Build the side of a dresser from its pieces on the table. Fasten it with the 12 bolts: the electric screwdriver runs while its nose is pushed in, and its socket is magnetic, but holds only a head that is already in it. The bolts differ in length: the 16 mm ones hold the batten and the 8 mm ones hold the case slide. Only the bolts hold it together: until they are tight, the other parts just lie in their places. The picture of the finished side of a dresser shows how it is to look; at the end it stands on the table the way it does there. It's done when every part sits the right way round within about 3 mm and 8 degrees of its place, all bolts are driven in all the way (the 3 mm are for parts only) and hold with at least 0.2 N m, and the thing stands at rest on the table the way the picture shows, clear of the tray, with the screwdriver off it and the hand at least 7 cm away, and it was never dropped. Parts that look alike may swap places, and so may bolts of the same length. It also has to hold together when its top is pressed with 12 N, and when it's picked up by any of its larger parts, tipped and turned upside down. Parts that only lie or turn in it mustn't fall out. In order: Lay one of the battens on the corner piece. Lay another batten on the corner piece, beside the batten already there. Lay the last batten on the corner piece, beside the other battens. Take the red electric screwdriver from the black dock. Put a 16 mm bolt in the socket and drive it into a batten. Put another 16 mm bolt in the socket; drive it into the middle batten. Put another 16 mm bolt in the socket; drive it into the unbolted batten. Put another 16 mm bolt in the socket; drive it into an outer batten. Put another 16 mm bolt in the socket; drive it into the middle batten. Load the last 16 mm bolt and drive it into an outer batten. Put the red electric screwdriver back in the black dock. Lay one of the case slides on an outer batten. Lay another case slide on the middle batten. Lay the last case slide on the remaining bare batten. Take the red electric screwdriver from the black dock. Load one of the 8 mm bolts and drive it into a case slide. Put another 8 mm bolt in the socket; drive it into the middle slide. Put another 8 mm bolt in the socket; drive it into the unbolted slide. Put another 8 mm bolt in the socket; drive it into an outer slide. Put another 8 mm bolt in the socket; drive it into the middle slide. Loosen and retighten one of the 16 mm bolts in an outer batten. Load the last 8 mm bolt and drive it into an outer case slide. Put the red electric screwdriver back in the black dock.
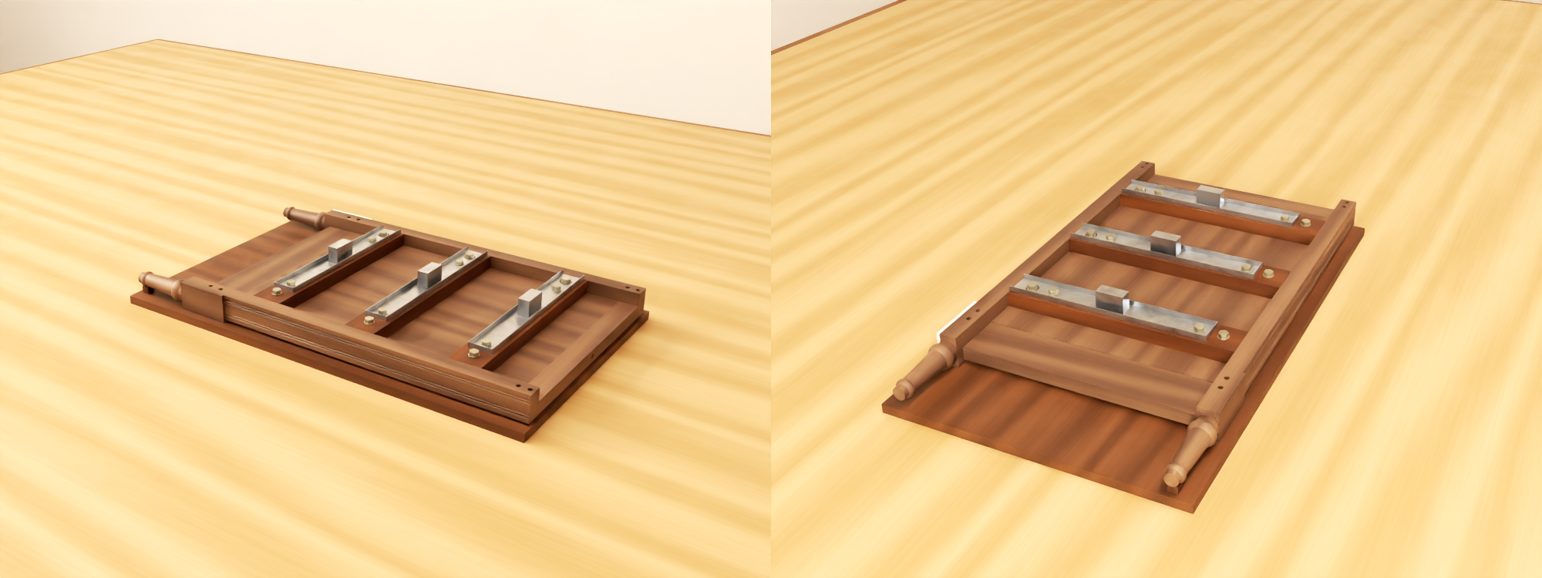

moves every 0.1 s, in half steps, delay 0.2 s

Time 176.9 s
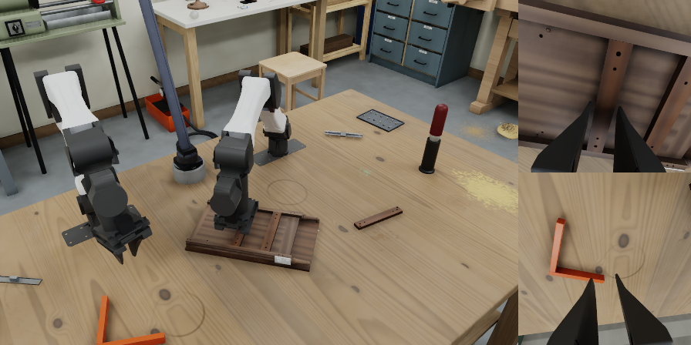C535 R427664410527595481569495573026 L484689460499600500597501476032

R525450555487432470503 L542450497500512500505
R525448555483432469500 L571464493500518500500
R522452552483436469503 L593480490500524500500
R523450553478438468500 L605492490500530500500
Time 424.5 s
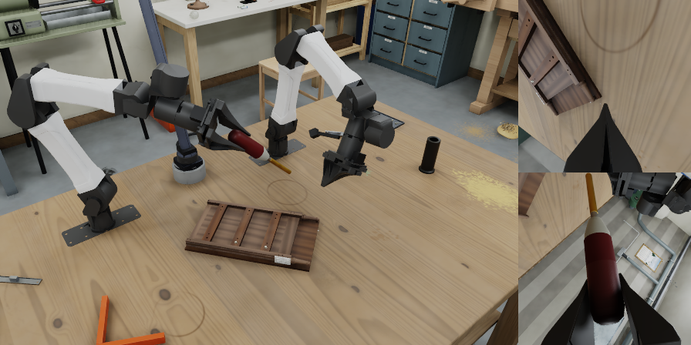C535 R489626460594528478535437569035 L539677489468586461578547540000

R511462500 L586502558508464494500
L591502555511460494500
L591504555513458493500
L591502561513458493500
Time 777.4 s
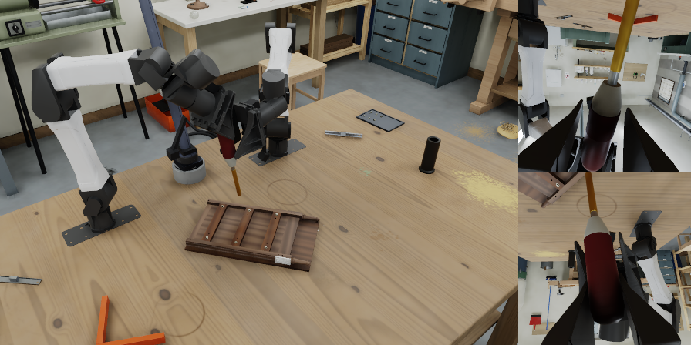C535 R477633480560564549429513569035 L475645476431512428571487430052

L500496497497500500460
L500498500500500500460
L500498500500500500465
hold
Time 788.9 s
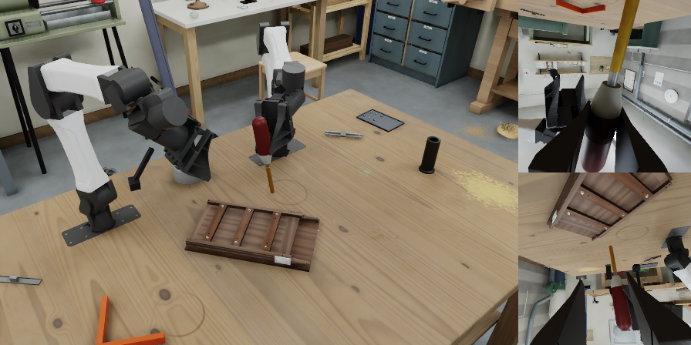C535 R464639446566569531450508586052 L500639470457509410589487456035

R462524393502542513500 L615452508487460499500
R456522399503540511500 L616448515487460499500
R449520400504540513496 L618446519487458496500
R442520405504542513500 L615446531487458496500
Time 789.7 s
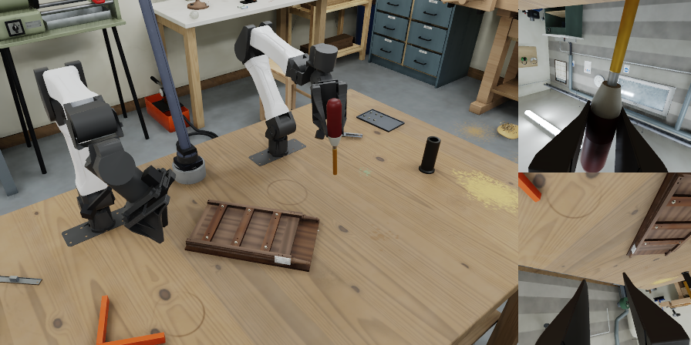C535 R446648407561579498502501600044 L543630478509507401599490509035

R418528426506540511496 L597456535489462492500
R410530429506542511500 L601458531489460492500
R404530435506542511500 L608458529487460490500
R397530442507542510500 L614458532487458490500
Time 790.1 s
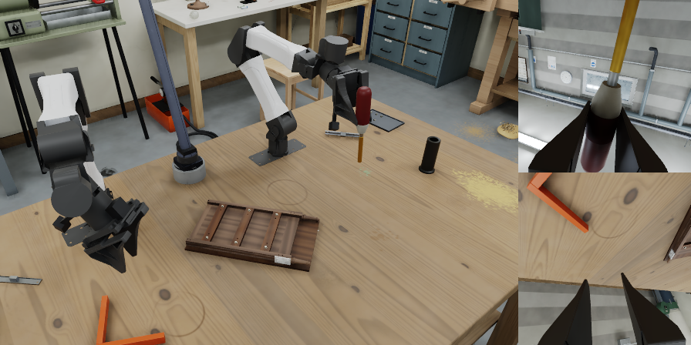C535 R431653393553583486528499596040 L562628486535507406594491534035

R395528448507540510497 L615456536487458490500
R390526455507540510500 L615454542486458489500
R389526459507542510500 L614452546487458487500
R385528464509542508500 L611456555487458487500
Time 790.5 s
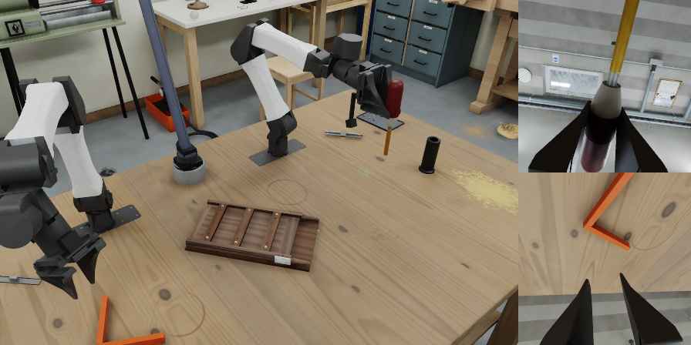C535 R412658382543587476552497585037 L582626493559506419581493558035

R382530469509542508496 L608458563487456487500
R379530478509542508500 L603458566487458485500
R378532488509542508500 L597456569487460485500
R374530498509540508500 L592456575487460485500
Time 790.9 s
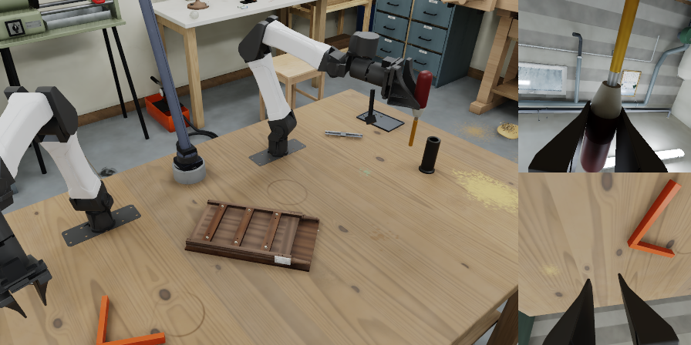C535 R390664376531591471574497568033 L602625504579504439562496579035

R374528506510540507497 L590458582487460485500
R379526516510540507500 L580464581490462485500
R380528523511542505500 L566472575491468483500
R384526530511542505500 L549490556493476485500
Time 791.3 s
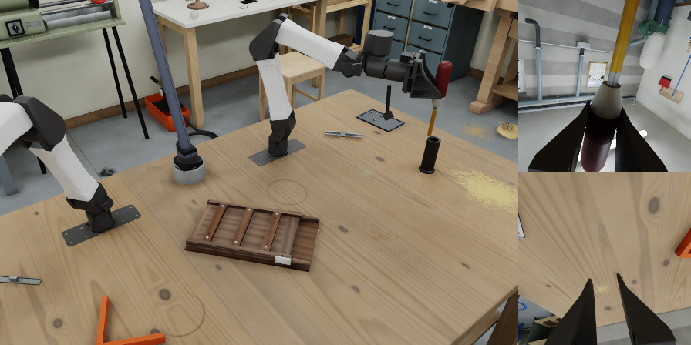C535 R367669376518594470589497545030 L619625519592502461539498592035

R389526534511540505497 L534504536493484485500
R403534531509534506500 L520522517
R420544525507526504500 L511532505
R445550516504518501500 L507540498
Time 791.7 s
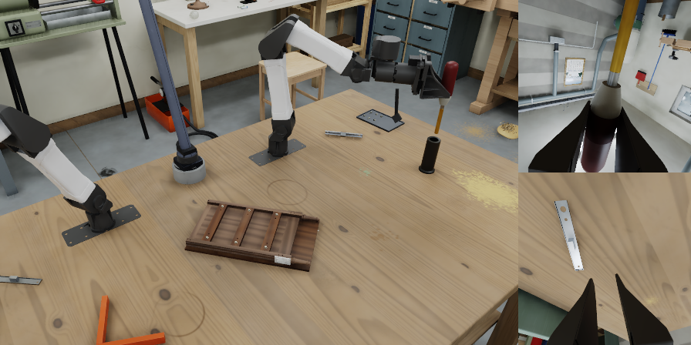C535 R345675382508596474598498520027 L627631529597501475525499597035

R468552508503512500500 L506542497
R486544500503506500500 L506534500
R494532497 L504524501
L504510501
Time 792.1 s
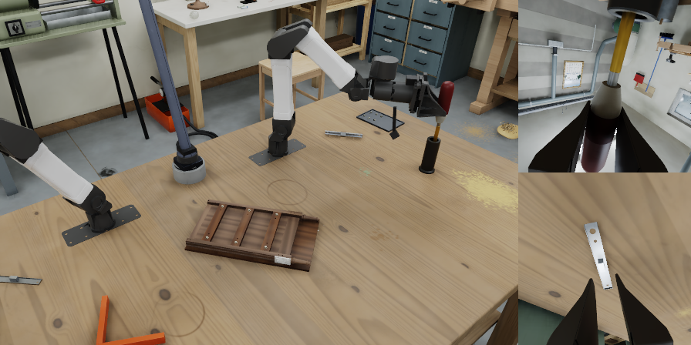C535 R336684384504597476600498510027 L627646529597502475525499597035

L504500499
L506486497
L506476500
L507468501
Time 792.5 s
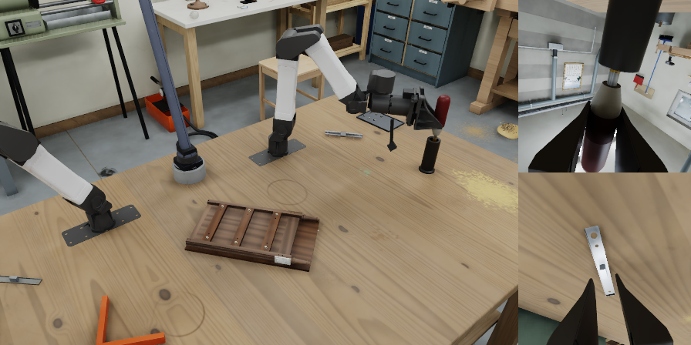C535 R336687384504597476600498509027 L627655529597502475525499597035

L507464498
hold
hold
hold
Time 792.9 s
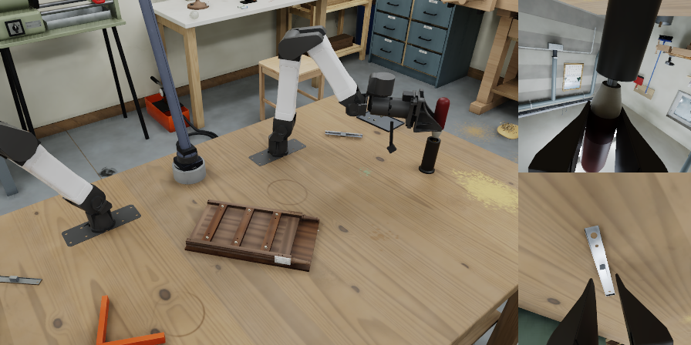C535 R336687384504597476600498509027 L627656529597502475525499597035

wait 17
L504464499
L504472501494500486500
L503478503494498486500
L504480501
L507476501
L507470498
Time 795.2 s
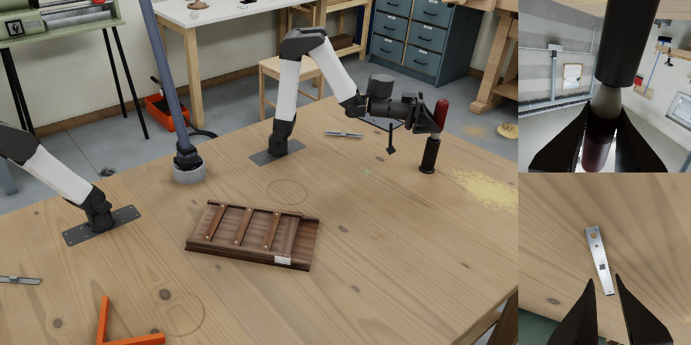C535 R336687384504597476600498509027 L627658530597502476524500597035

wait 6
L507462498
L507464498
L507470498496500487500
L504476499497500489500
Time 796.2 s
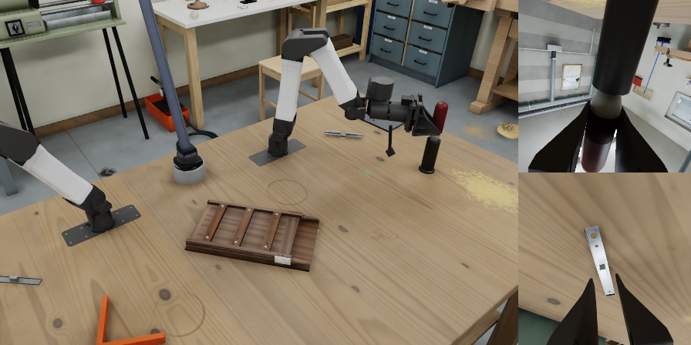C535 R336687384504597476600498509027 L627660530597502476524500597035

L504482499497500492500
L503488500497500494500
L503494500499500496500
L503496500
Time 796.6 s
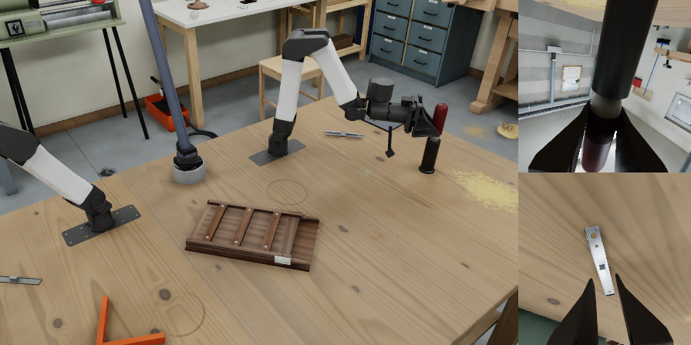C535 R336687384504597476600498509027 L627661530597503476524500597035

L503496500500500497500
hold
hold
hold
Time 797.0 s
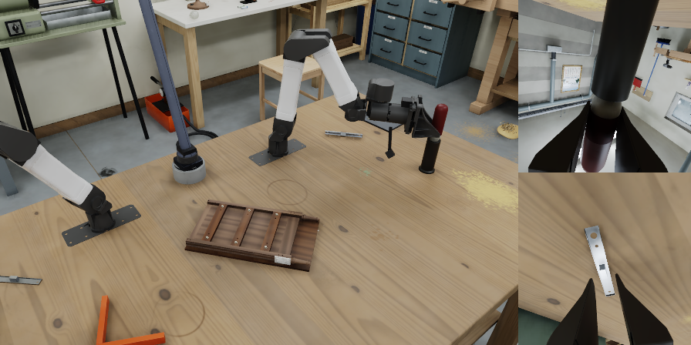C535 R336687384504597476600498509027 L627661530597503476524500597035

hold
hold
hold
R499502499
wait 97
R500502500
R499506499
R497510497500500500497
R498516493499500501500
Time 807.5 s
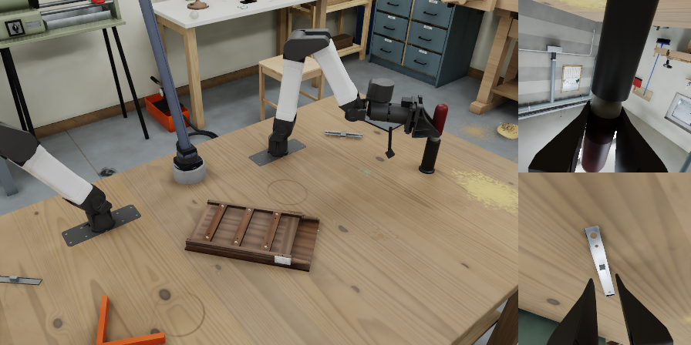C535 R336687384504597476600498509027 L627661530597503476524500597035

R500522489499500501497
R498524487
R498524487499500501500
R498522490
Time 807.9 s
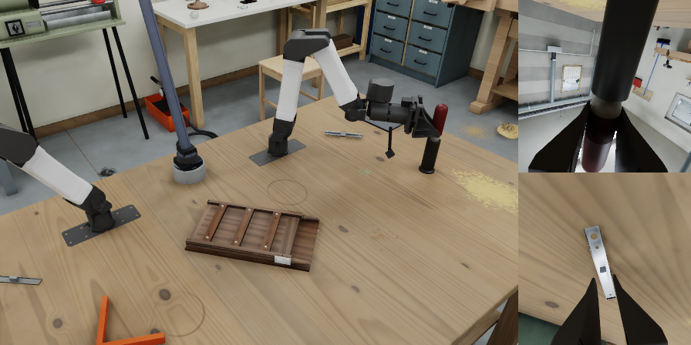C535 R336690383504597476600499509021 L627661530597503476524500597035

R500516494
hold
R500504500
hold
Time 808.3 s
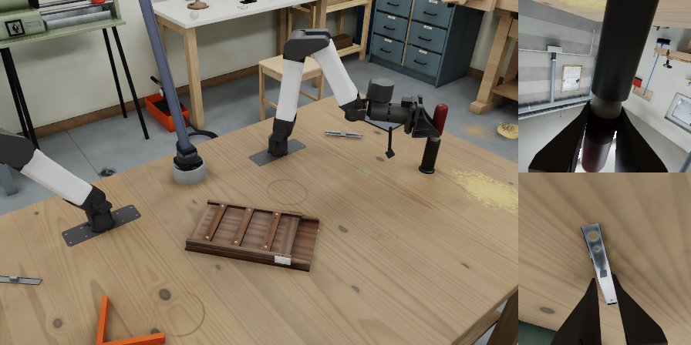C535 R336693381503597475600499510021 L627661530597503476524500597035

R499502499500502500495
hold
R499502499501500501495
hold
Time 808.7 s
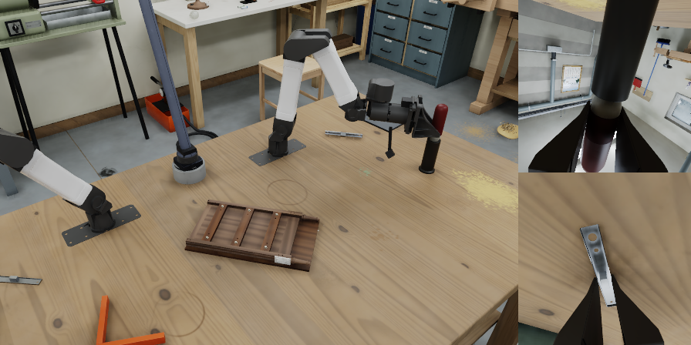C535 R336694381503597475600499509016 L627661530597503476524500597035

R500500500499500501495
R500500500499500501495
R500502500500500500504
hold
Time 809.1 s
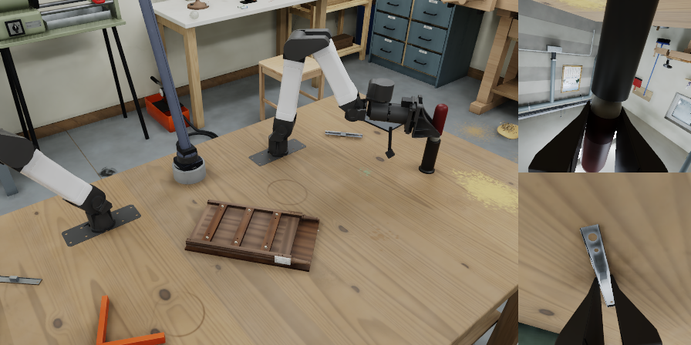C535 R336694381503597475600499509015 L627661530597503476524500597035

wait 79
R500500500500500500514
R500500500500500500505
hold
R500500500
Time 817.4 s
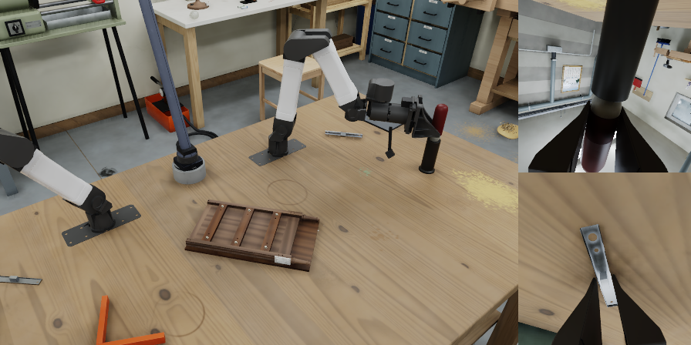C535 R336694381503597475600499509025 L627661530597503476524500597035

R499498499
R499496499
hold
hold
R500500500500500500495
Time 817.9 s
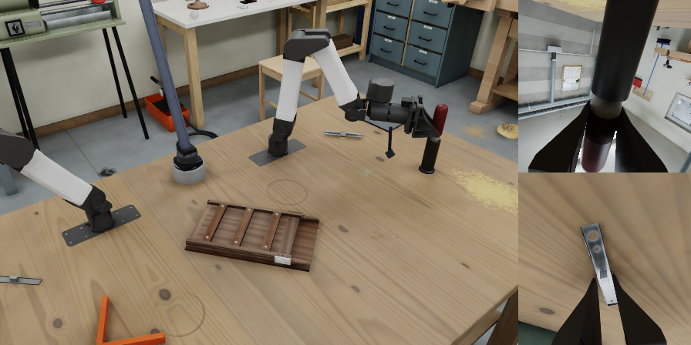C535 R335693381503597475600499509020 L627661530597503476524500597035

hold
R500502500500500500495
R500502500500500500495
R500500500500500500496
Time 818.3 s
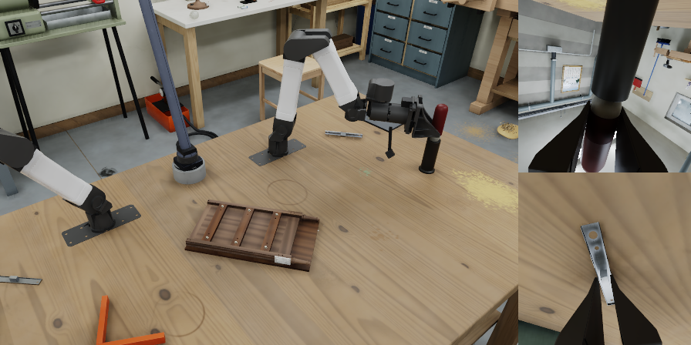C535 R335693381503597475600499509015 L627661530597503476524500597035

R500500500500500500497
hold
R500500500500500500497
hold
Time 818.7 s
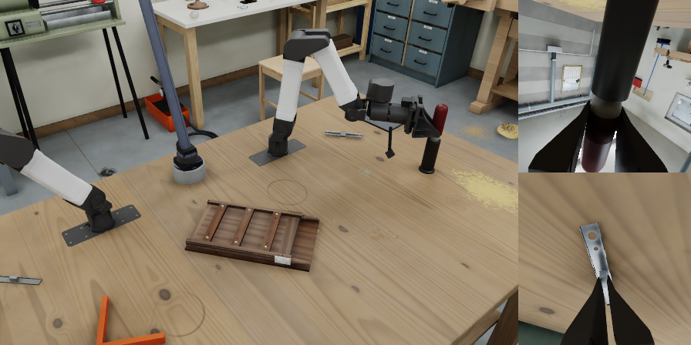C535 R336693381503597475600499509007 L627661530597503476524500597035

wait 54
R500496500
R500492500 L503496500
R501480499 L503498500
R506464494500498500500 L503498500500500500500
R518452490500492500500 L501500501500500500514
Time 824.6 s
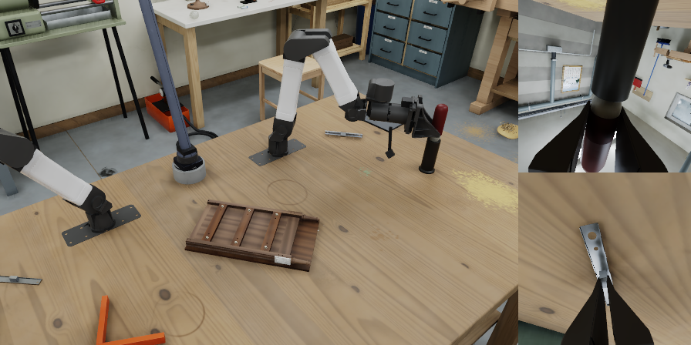C535 R336693381503597475600499509006 L627661530597503476524500597035

R539448485501482501500 L499502501500500500512
R563454481501472501500 L492502503500500503516
R589466477500462500500 L483502503
R606476474500454500500 L466500506
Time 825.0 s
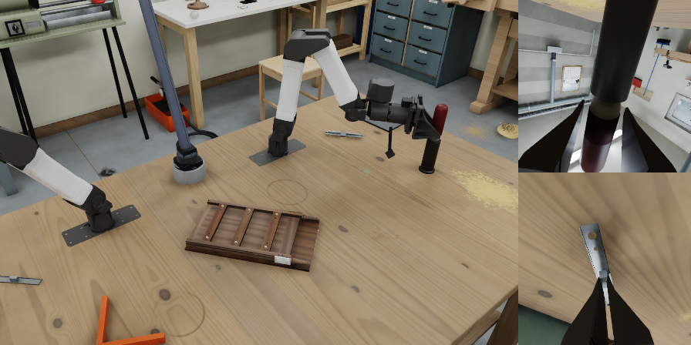C535 R339685379504597476599499514006 L627662530597503476524500597047

R611482474500450500500 L449498512
R617488477501448501500 L439500511500500503500
R626492485501446501500 L441508504503502506500
R627492495501446499500 L450522485506508514500
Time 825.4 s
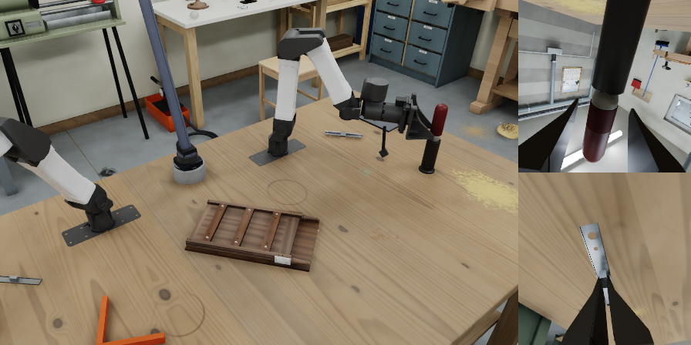C535 R357680374510597478591500541006 L621662531597504476524500597062

R625492504501448499500 L460536461509514525500
R619492512500448500500 L467546437515520537500
R616492518500448500500 L466552420520524545500
R611494524501450499500 L459550416525528549500
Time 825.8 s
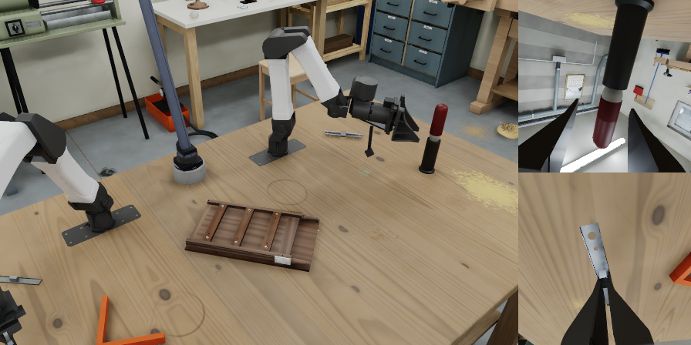C535 R381678372517597483571500570006 L612665529595513472528500596062

R609496528501450499500 L448542422526530551500
R607496534500450500500 L432532429528530549500
R604494539500450500500 L418522440530530549500
R604492542501450499500 L405510452533530546500
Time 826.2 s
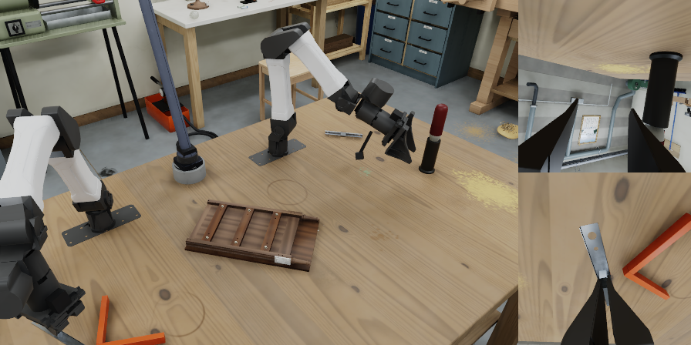C535 R402677375521597490544500590006 L604674513580545460546498589062

R605490541501452499500 L399500463535530545500
R607490539500456500500 L391492475535530545500
R604492539500458500500 L385480486537530545500
R602496538501458499500 L387472499536528540500
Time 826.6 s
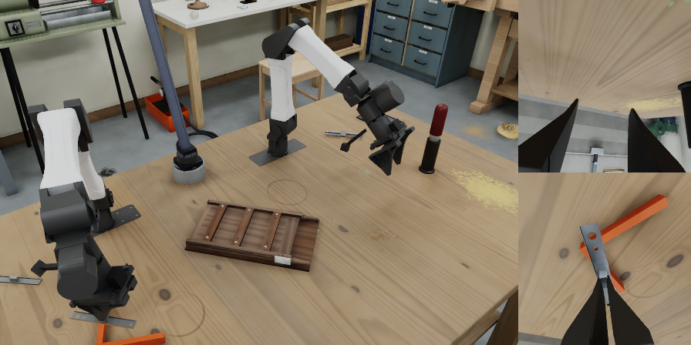C535 R422676383524597497513499599006 L587676503553574460563497578062

R602498538501458499500 L397466509532526533500
R602500541500460500500 L417468514526520525500
R601504548500460500500 L441474515520514517500
R598504557501460499500 L465484510513510510500
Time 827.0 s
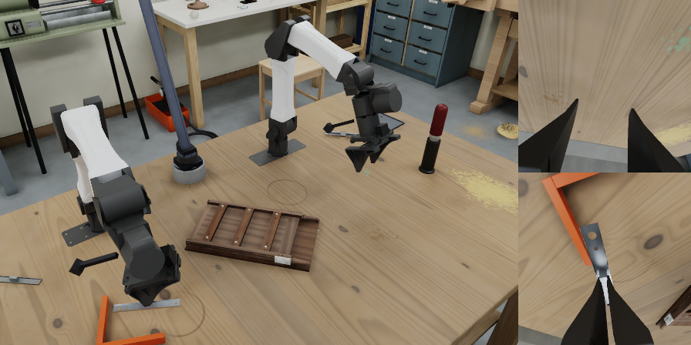C535 R442675389524597504486500599006 L567671502524593471577499564062

R594504564501460499500 L483492506
R590502568500460500500
R589504569500460500500
R589504572501460501500
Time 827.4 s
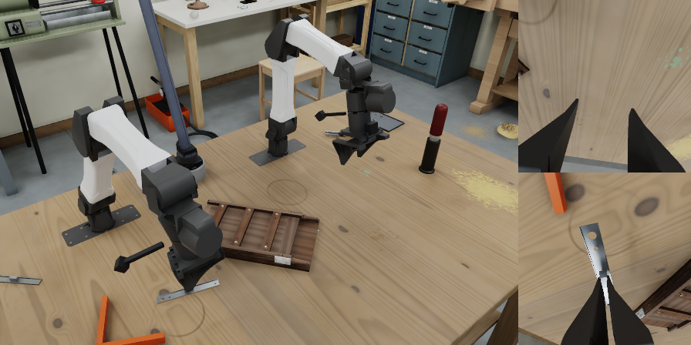C535 R461675399522597510460500592006 L559668504515597479581500559062

R589504578503460500500
R583506586501458499500
R579508596501458499500
R572510604500458500500
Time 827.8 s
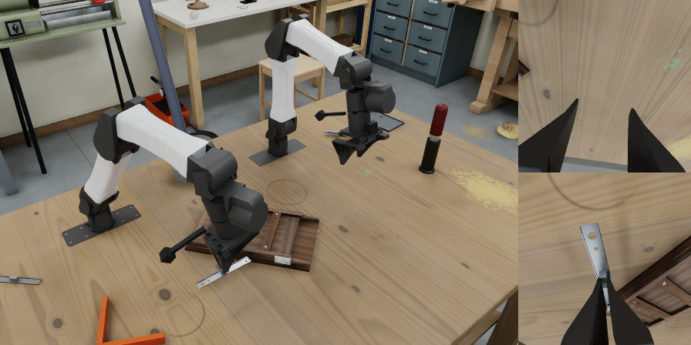C535 R478676413518597515438499578006 L558668504515597479581500559062

R564510609500458500500
R555510609501460499500
R551510611503460500500
R544512601503462500500
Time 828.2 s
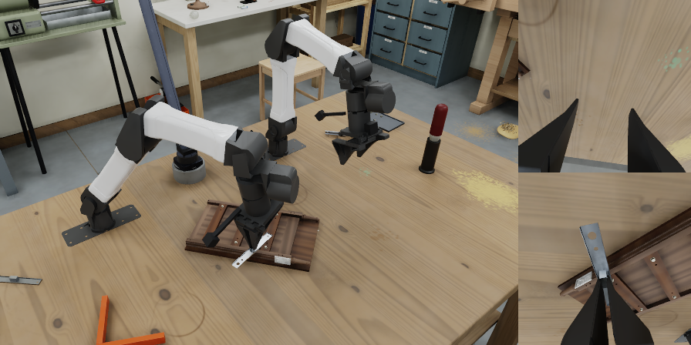C535 R493678432514597520419499558006 L558668504515597479581500559062

R532516584500466500500
R522522560500472500500
R512526534500480500500
R504526513501486499500
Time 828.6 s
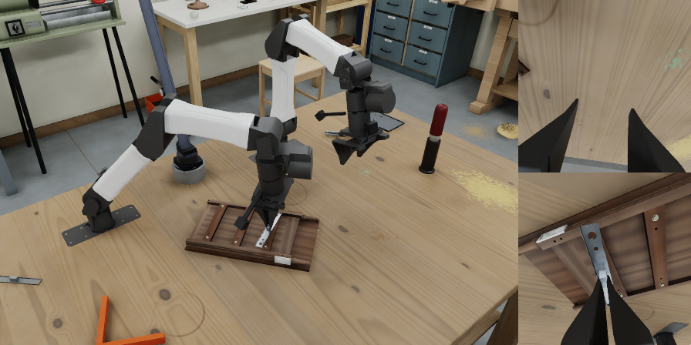C535 R501680451508597523407499537006 L558668504515597479581500559062

R501520501
R499514499
R501504499500498500500
R500502500
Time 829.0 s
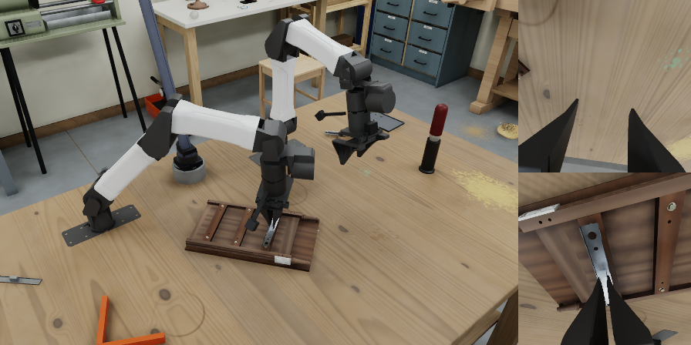C535 R503685455506597524404499527006 L558668504515597479581500559062

hold
hold
hold
hold
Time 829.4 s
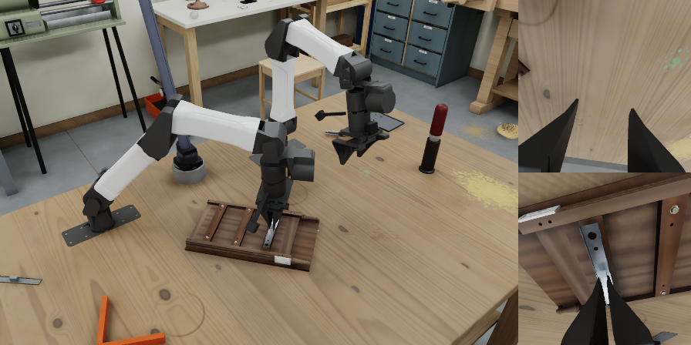C535 R503685455505597524404499527006 L558668504515597479581500559062

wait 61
R500500497501498499500
R497500494503496500500
R496500496503494500500
hold
hold
R500502500
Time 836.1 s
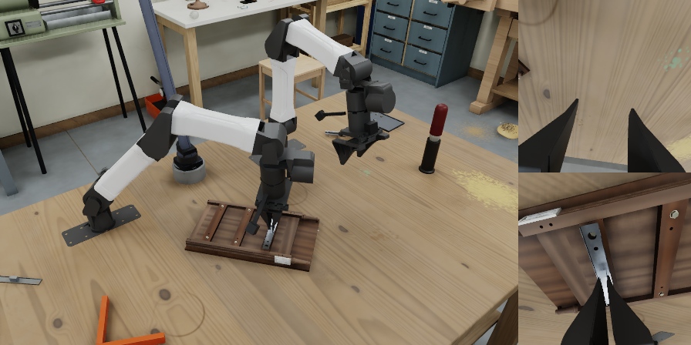C535 R502686454505597525403498525006 L558668504515597479581500559062

hold
R500502500
R500504500
R497504497
R499502499
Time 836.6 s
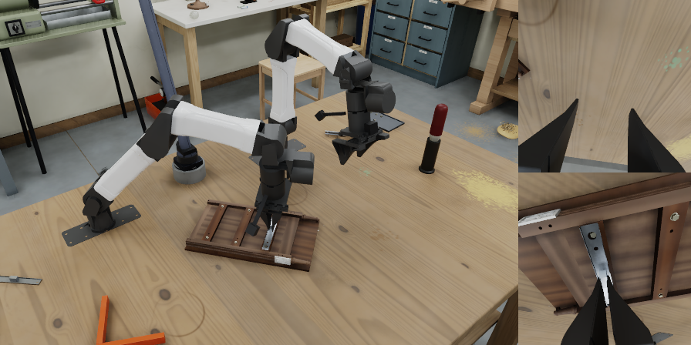C535 R502686454504597526403498524006 L558668504515597479581500559062

R504502504
R504502507
R497500503500500500500
R494500497
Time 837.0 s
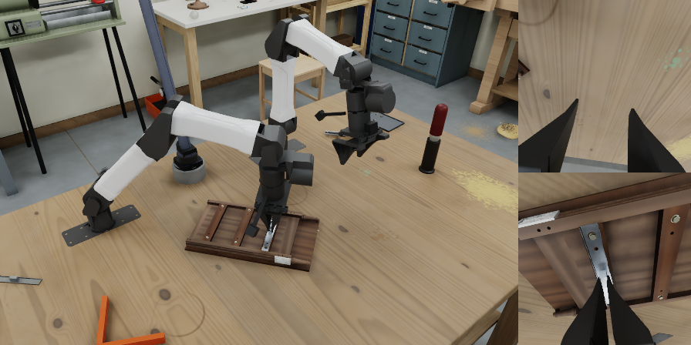C535 R502687454504596526403498524006 L558668504515597479581500559062

R500500494
R503500497
R501500504
R500500506
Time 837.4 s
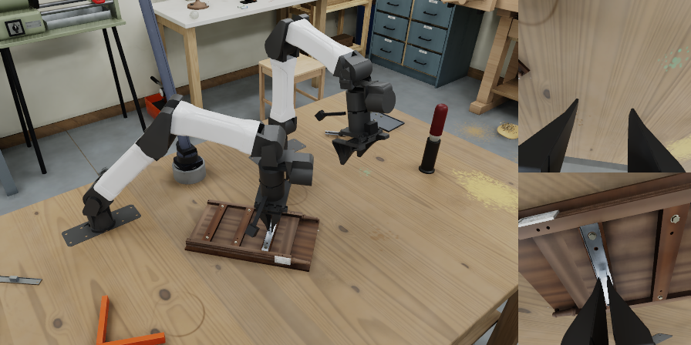C535 R502687454504597526403498524006 L558668504515597479581500559062

R500500500
R500500497
hold
hold
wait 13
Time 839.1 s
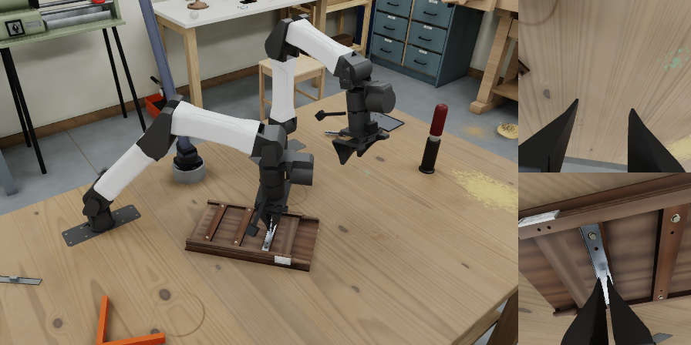C535 R502687454504597526403498524006 L558668504515597479581500559062

hold
hold
hold
hold
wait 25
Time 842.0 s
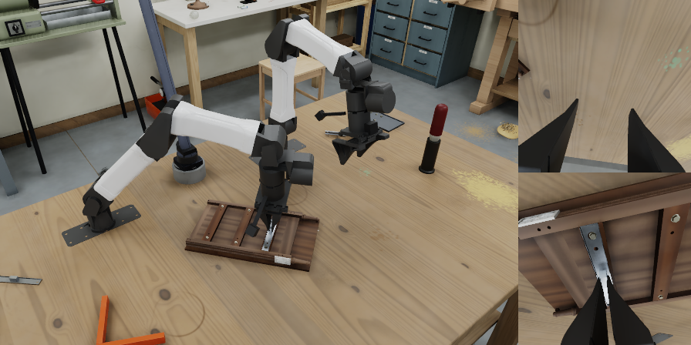C535 R502687454504597526403498524006 L558668504515597479581500559062

hold
hold
hold
hold
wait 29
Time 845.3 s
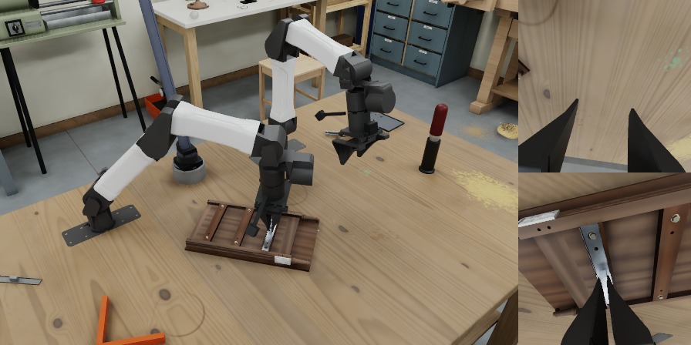C535 R502687454504597526403498524006 L558668504515597479581500559062

hold
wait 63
R499500499500500500511 L503500503501500501500
L510502513503496500500
L517504525506490497494
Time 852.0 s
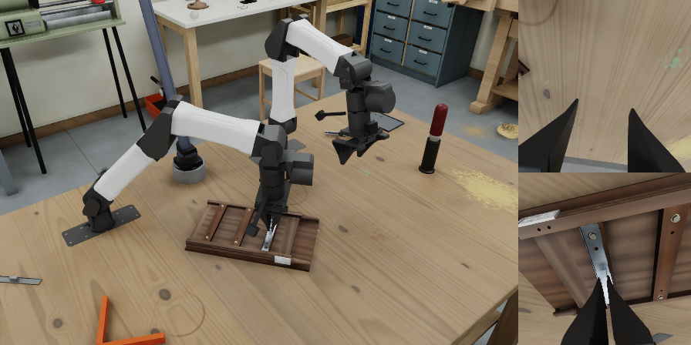C535 R502687454504597526403498524007 L558668504515597479581500559062

R501494499 L532510545511482494500
R498486493500502500500 L543514564515476493492
R493474482500508500500 L552518587521470493500
R484466468499516501500 L552522601523466494494
